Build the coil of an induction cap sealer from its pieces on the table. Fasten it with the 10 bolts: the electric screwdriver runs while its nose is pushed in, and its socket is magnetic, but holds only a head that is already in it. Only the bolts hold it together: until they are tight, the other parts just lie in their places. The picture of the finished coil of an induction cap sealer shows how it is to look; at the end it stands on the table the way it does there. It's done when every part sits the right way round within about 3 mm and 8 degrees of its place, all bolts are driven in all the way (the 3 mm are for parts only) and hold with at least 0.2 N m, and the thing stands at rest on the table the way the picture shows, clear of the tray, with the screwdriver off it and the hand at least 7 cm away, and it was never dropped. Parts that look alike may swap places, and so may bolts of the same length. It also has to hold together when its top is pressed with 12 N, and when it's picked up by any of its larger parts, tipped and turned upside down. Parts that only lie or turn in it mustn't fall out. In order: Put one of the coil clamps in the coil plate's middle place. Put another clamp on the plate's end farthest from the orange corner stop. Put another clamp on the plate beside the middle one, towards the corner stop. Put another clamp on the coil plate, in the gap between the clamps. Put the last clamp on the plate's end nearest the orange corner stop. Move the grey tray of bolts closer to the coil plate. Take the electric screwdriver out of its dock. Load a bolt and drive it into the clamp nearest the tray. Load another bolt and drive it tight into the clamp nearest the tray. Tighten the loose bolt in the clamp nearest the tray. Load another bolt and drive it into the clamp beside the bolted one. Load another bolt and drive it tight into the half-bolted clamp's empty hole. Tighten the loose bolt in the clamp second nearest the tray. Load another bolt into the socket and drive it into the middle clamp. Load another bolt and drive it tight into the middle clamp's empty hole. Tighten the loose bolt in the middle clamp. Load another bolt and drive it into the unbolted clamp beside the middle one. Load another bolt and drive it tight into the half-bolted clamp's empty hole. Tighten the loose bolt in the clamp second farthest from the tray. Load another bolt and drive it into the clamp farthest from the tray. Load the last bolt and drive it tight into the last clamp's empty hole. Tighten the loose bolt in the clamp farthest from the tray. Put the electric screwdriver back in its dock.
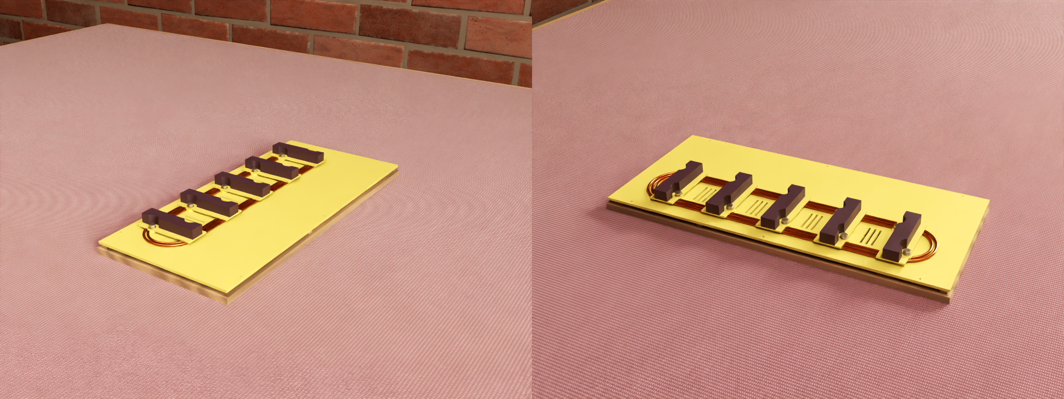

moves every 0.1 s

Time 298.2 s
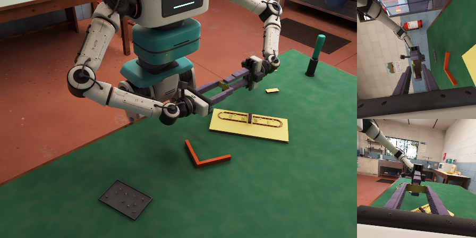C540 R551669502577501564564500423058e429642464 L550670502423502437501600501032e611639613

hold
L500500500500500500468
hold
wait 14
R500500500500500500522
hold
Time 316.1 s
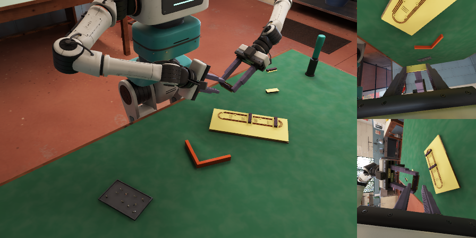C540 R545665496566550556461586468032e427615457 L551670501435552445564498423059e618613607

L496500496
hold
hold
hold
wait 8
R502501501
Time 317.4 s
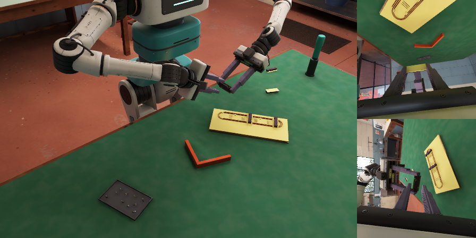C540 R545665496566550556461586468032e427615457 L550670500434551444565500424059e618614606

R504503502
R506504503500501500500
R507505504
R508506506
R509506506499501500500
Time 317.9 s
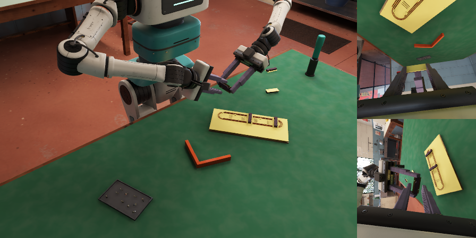C540 R548667499566550556461586468032e430616456 L550670500434551444565500424059e618614606

R507505505
R505504504
R503503503
R502502501
hold
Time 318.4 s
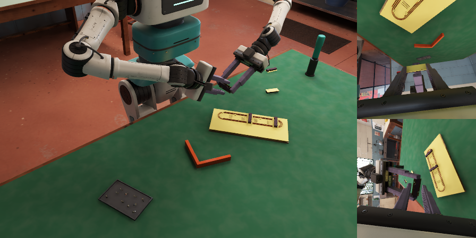C540 R551669500567551555461586467032e433617455 L550670500434551444565500424059e618614606

hold
R500500501500500500468
hold
hold
hold
hold
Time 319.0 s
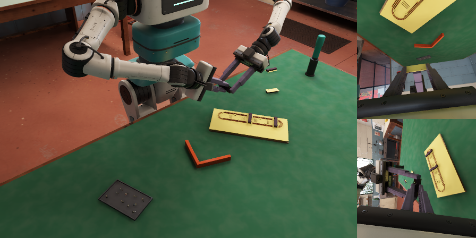C540 R551669501567551555461586467012e433617455 L550670500434551444565500424059e618614606

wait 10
L500499500500500500522
hold
hold
L500500500
hold
hold
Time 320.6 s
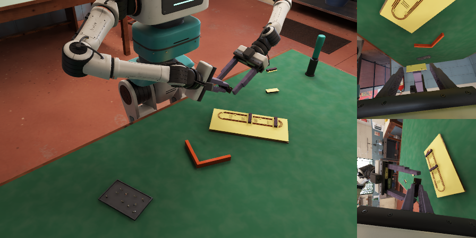C540 R551669501567551555461586467012e433617455 L550670500434551444565500424081e618614606

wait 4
L501499501
L504498503
L508494506
L513491510
L519489514500500499500
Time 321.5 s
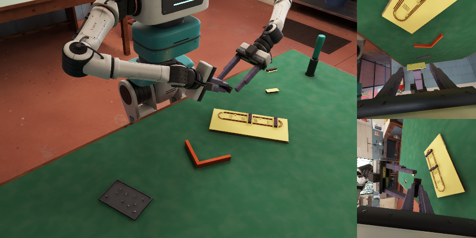C540 R551669501567551555461586467012e433617455 L553668502434551444565500424081e618613610

R501501500500500501500 L525488520502500497500
R502503501500501504500 L530490525504500495500
R504507502500503508500 L533495528507501492500e498482525
R506513503499506514500 L536500531509501490500
R508519505498509521500 L538503534510500488500
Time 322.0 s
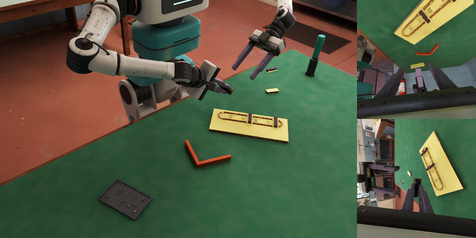C540 R552673502562559552449580469012e439612454 L570664517441563450564499424081e617605624

R510523506497513526500 L536506536510500487460
R511526505496516528500 L532509536509501488500
R510527505495518529500 L528513536508502489500
R510527504493520529500 L526516537507503489500
R510526504491521527500 L524517539507504489500
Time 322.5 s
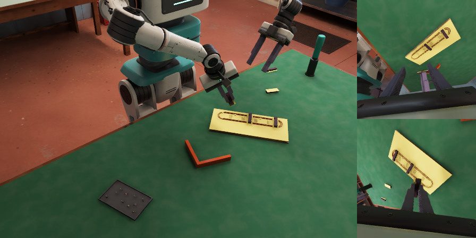C540 R558687504536588530410541486012e474590458 L587669537456581462563497422057e613603637

R510526505490522526500 L523518540506504490500
R510526506489521523500 L523519540505503491500
R512527507489518519500 L523520541506503491500
R513526508491515514500 L522520542506504491500
R513523509494510509500e530523528 L521519542506504491500
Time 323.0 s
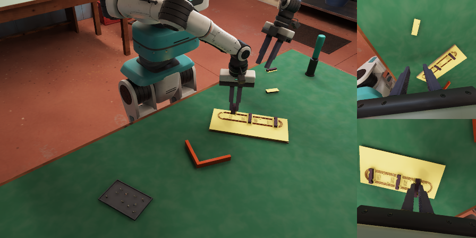C540 R563700507505600506401504514012e506592479 L598678557468590472557495418041e606604650

R512519508496505504500e517525517 L521518542506504491500
R509514506498502501500 L522517541506504491500
R505508504e503513502 L522517541506504491500
L523517541506504491500e485499516
L523518542507504491500
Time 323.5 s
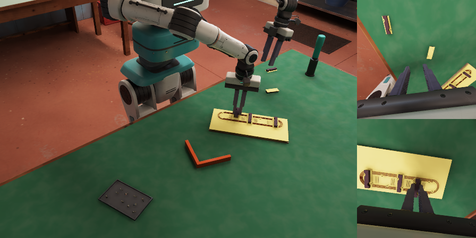C540 R568707511499600501402499522012e511601484 L611689583483597485549495413041e597605661

L523518544507504491500
L523518544506503491500e484500515
L522520542506503492500
L521520538505503494500
L519517532504502495500
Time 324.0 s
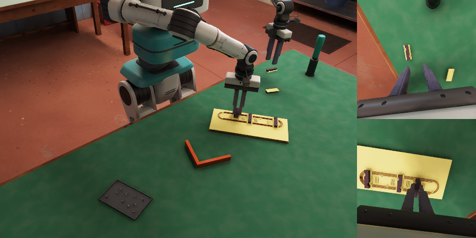C540 R568707510500600501402499521012e510601483 L623700606497600496543498410041e589605668

L516514525503501496500e495501504
R500501500e502498502 L511510517502501498500
L506506510e499502501
L502503503
hold
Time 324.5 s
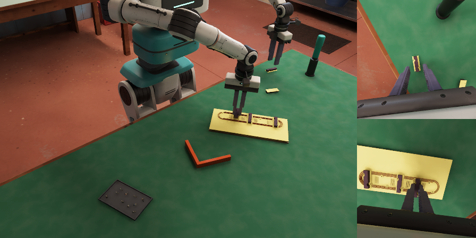C540 R568708511500600501402499521012e510602483 L628705614500600499541499409041e588605669

hold
L500500500
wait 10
R501501500
R501502500e499506499
R501504500 Le500500500
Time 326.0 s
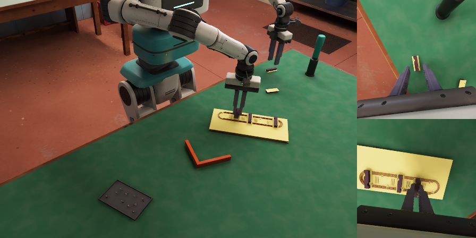C540 R568708511500600501402499521012e510603483 L628705614501600499541499409041e587606670

R501504499e499510497
R501505499
R499508499
R500506500
R501504501
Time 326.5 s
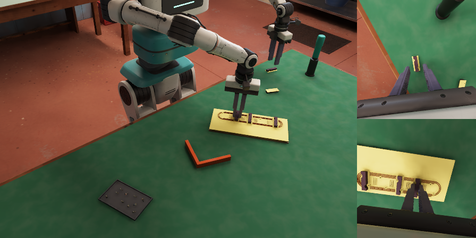C540 R568711510500600501402499521012e510606483 L628705614500600499541499409041e588604669

R501502501
R500501500
R500501500
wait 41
R500501500500500500518
hold
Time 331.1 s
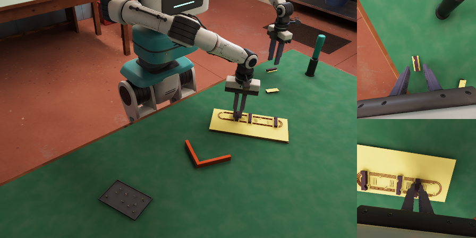C540 R568712510500600500402500521012e510607483 L628705614501600499541499409041e588604669

hold
hold
hold
R500497500 L500503500
R499492500 L500506500
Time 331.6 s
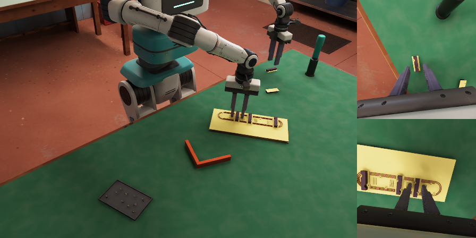C540 R568711510500600501402500521030e510607483 L628705614500600499542499409041e588604669

R498486499502499498500 L500510500
R495481497504497496505 L500514500
R490478493507493491500 L500516500
R485476490511489485500 L501516500
R480475487514486479500 L501513500e504504496
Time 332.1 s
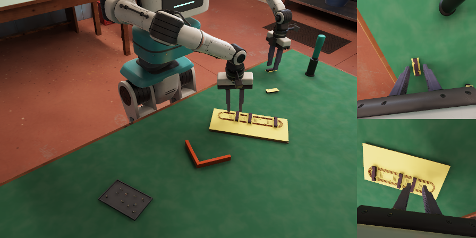C540 R563700507517597515402515510035e497599470 L629713614500600500542499409041e592605666

R476474485515483474497 L500510500500500500460
R475475485514483472500 L500506500
R476476486513485472500
R477478486511487473507e411547492 L500502501
R478479486509489473500e418555506 Le499500501
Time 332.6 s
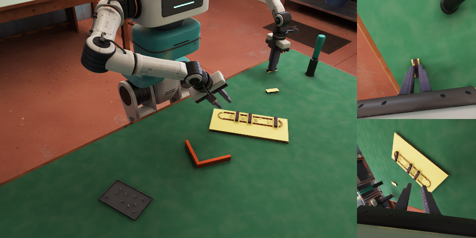C540 R550686499553572545422562493032e449612453 L629716614500600499541499409013e593605665

R478480485508490474500e430550516
R479480485508491473500
R480479485507492472500
R481479487507493471500
R488480493506494470500
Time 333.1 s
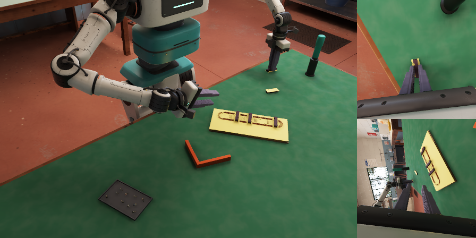C540 R539675491572532562465593494032e420631463 L629716614500600499542499409012e592606666

R497482499506496471500
R506488505505498477500
R511493510504499483500
R511496510503500488500
R508499507502500493500
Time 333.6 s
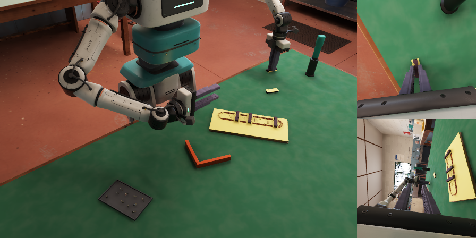C540 R543670495576501565499600500032e421645469 L629716614500600499542499409012e592606666

R504500504
R502500501
hold
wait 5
R498500498 L499498499
R494500495 L499492498
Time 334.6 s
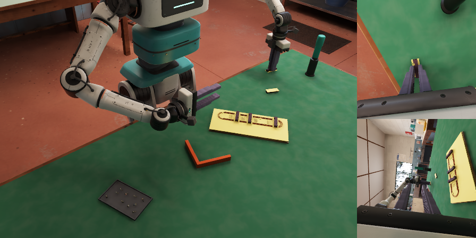C540 R543670495576500565500600500032e422646469 L628715614500600499542499409012e592606666

R487500489 L498484495
R479500482 L496477492500499500500
R471500476 L495474485500497500500
R465500472 L494475477500495500500
R466501473 L492481467500493500500
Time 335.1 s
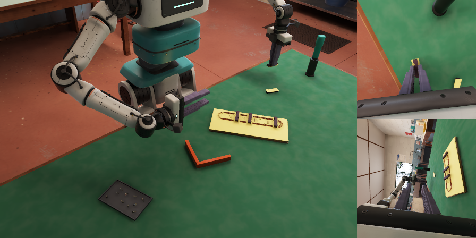C540 R531669484576500565500600500032e415641470 L626704608501600499545499411012e591605667

R471500476 L489490460500491500500
R478500482 L487496456500489501500
R485500488 L486499454500488501500
R492500493 L486500454499487500500
L485500454499487500500
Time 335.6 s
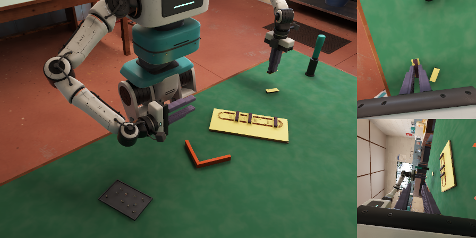C540 R520669475576500565500600500032e411638470 L620701584500600500563500422012e604608653

L485499454499488500500
R500500500 L486499453500488500500e522503458
L486499452500487500500
L485498452499487500500
L484499452499488500500e513503453
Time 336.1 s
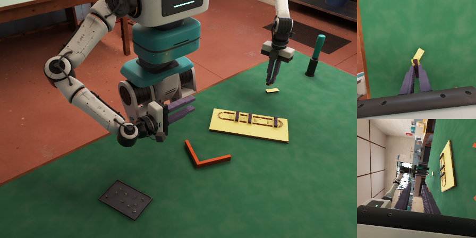C540 R520669475576500565500600500032e411638470 L612700561500600500578500438012e615610629

L484499451499488500500
L484498451500487500500
L484499452500487500500
L485500454499488500500
L486499455499488500500
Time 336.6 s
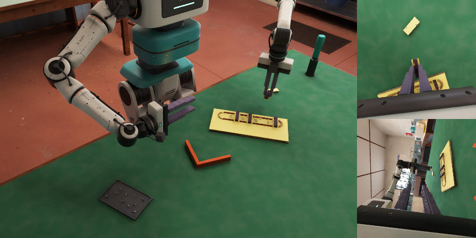C540 R520669475576500565500600500032e411638470 L603700532500600500592500460012e618612602

L486501457499488500500
L486505457499489499500
L488509461499492499500
L491511467499495500500
L494512476499497500500
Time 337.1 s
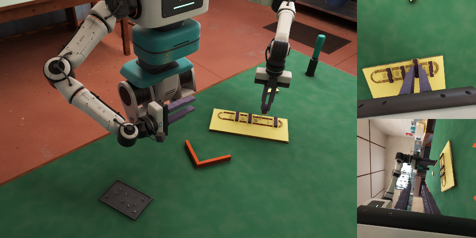C540 R520669475576500565500600500032e411638470 L596703510500600501597500477012e613617580

L496511485
L498508492
hold
hold
hold
L500500500
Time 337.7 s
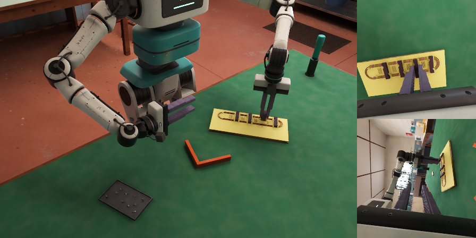C540 R520669475576500565500600500032e411638470 L595707506500600500598499478012e611619576

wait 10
L500502500
L500504500
L499506500
L499507499
L499507499
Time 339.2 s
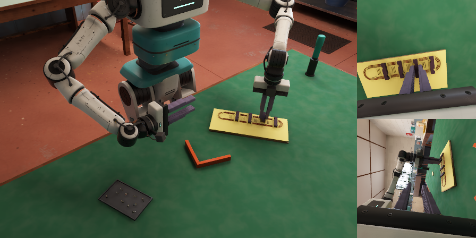C540 R520669475576500565500600500032e411638470 L595709505500600500598500478012e611620575

L500507500
L500506501
L500505500
L500503500
L500502500
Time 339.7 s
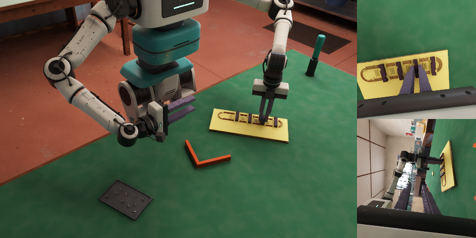C540 R520669475576500565500600500032e411638470 L595712505500600500598499478012e610621575

L500501500500499500500
hold
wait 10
L500500500500500500518
hold
hold
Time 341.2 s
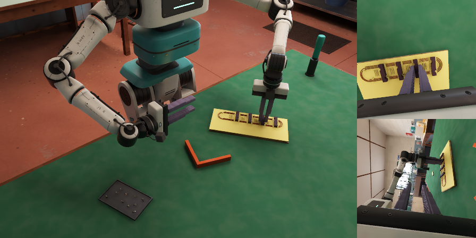C540 R520669475576500565500600500032e411638470 L595712505500600500598500479016e610621575

hold
hold
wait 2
R503500503 L500496501
R508499507 L500491502e502491502
R515499513 L503484507
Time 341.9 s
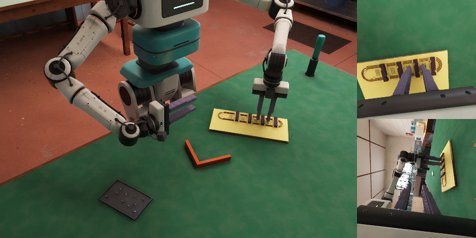C540 R521669477576500565500600500032e411639470 L595710506500600500598499479030e611620575

R522499518 L505480514500498500540
R529499524 L509482522500495500540
R534499528 L513485529500494500540
R534500527 L516490537501492500540
R530501523 L518495542501490501537
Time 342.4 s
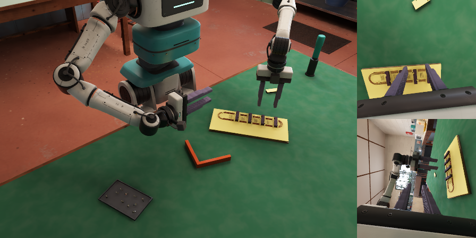C540 R537669490576500565500600500032e418644470 L600701519501600500599499488065e616614590

R522500517 L518498544501489501500
R514500512e508503498 L517498545501488500500
R507501506 L518498546500488500500
L519499546500489500500
L517502544501490500500
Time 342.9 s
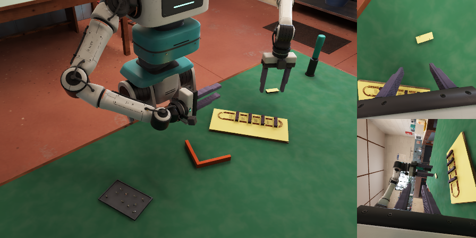C540 R544669495576500565500600500032e423647470 L610700544501600499600499510080e618612616

R500500500 L515504542501490500500
L514505538501492500500
L512506533501495500500
L509507524500497500500
L507508515
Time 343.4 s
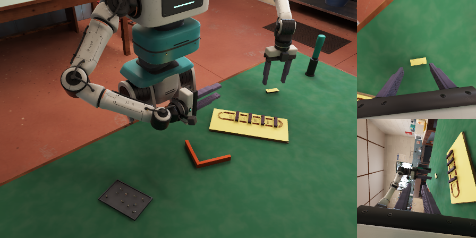C540 R544669495576500565500600500032e423647470 L617703563501600500597499522080e614611634

L504506508
hold
hold
hold
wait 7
L500502500
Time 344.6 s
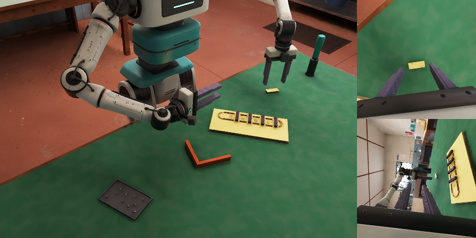C540 R544669495576500565500600500032e423647470 L618705565501600500597499522080e613611636

L500505500
L500509499
L501513498
L501516499
L501517500e503502492
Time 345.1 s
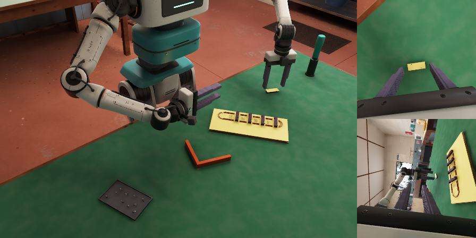C540 R544669495576500565500600500032e423647470 L618710565501600500597499522080e614613633

Re500500500 L500514499500500500500
L500510498500500500460e501503495
L500508500500500500460
R500501501 L500506501500500500460
L500502499
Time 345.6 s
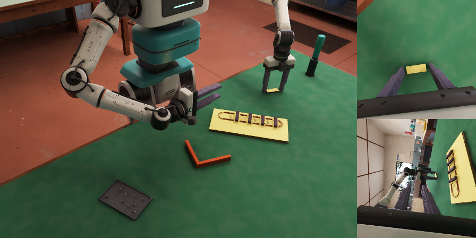C540 R544669495576500565500600500032e423647470 L618716565501600500597499522076e615614631

L500501500500500500460
L500501500500500500490
L500501500500500500490
L500501500500500500490
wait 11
L500499500
L499495500
L498490498499500501500
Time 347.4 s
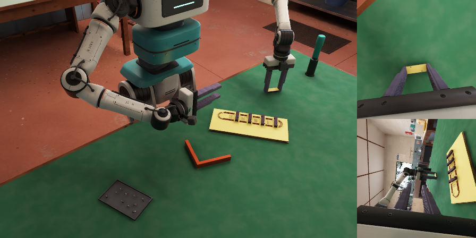C540 R544669495576500565500600500032e423647470 L618715564500600500597500522058e615614631

L496484496498501502500
L491479492497504504500
L483477485493508508500
L475476478489511512500
L469477471485514514500
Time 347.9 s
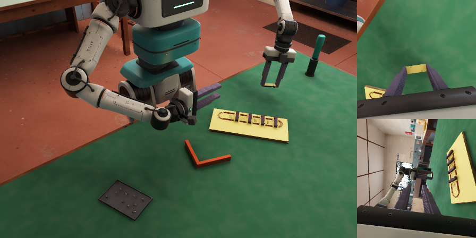C540 R544669496576500565500600500032e423647470 L609703556486598487598515508058e614611635

L464479466482516516500
L462480464480516516500
L462479463478516515500
L462479464477515514500
L462479465476514513500e501506494
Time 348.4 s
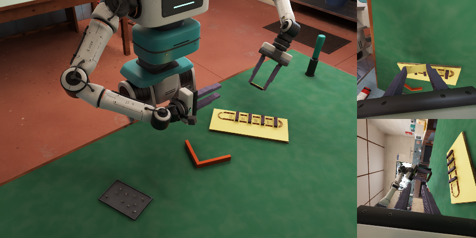C540 R544669495576500565500600500032e423647470 L589691536453579461588536468058e614614634

L462479466474513512500
L463477466473512511500
L463476465473510511500
L464475465473509510500
L464475467472507509500e499526485
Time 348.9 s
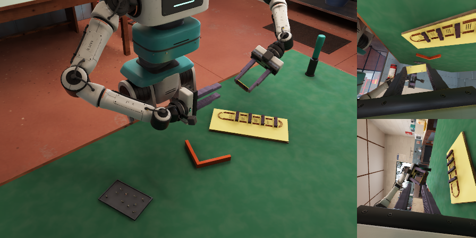C540 R544669496576500565500600500032e423646470 L569678517431542442571527435058e614623628

L465477470472506509500
L467481472474504508500
L472486475477502507500
L477491479481501505500
L483495484485501504500
